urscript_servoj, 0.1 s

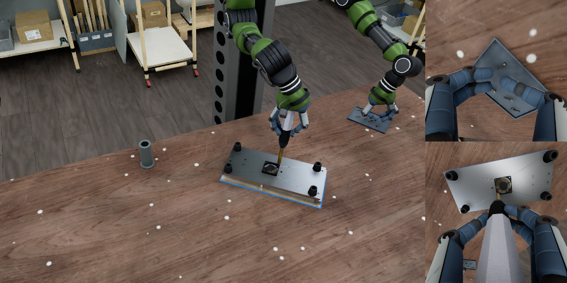R joints 25 6 100 32 -81 127, 524 -362 952, 1 0 -100, -86 -50 -1, 19, tips 0 -16 145, 12 20 146, -12 19 146. L joints -9 21 53 25 -87 60, 552 125 785, 12 17 -98, -57 -80 -21, 9, tips 0 14 129, 12 -13 131, -12 -12 131. Torso joints 743. Base. Camera 1071 -1044 1683, -59 44 -68, 59 81 2
servoj([0.4358, 0.1105, 1.7436, 0.5646, -1.4215, 2.2173]) # right
rq_move(217) # right
set_thumb([0.000, -0.016, 0.145]) # right
set_index([0.012, 0.020, 0.146]) # right
set_middle([-0.012, 0.019, 0.146]) # right
servoj([-0.1576, 0.3710, 0.9196, 0.4354, -1.5271, 1.0386]) # left
rq_move(237) # left
set_thumb([0.000, 0.014, 0.129]) # left
set_index([0.012, -0.013, 0.131]) # left
set_middle([-0.012, -0.012, 0.131]) # left
set_torso([0.743])
set_base([0.000, 0.000, 0.0000])

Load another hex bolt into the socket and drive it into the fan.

servoj([0.4386, 0.1088, 1.7354, 0.5732, -1.4127, 2.2108]) # right
rq_move(247) # right
set_thumb([0.000, 0.011, 0.131]) # right
set_index([0.012, -0.005, 0.135]) # right
set_middle([-0.012, -0.005, 0.136]) # right
servoj([-0.1579, 0.3721, 0.9183, 0.4351, -1.5267, 1.0387]) # left
set_thumb([0.000, 0.013, 0.129]) # left
set_index([0.012, -0.012, 0.131]) # left
set_base([0.000, 0.000, 0.0003])
